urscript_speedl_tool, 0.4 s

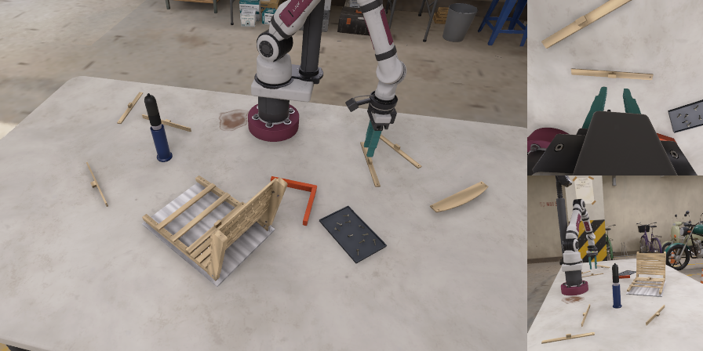R 298 695 813, -3 100 1, 1 1 -100, 30. Camera 765, 0 70 71, 100 1 0

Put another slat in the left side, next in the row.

speedl(in_tool([0.031, -0.017, 0.018, -0.02, 0.00, -0.06]), a=5)
rq_move(159)
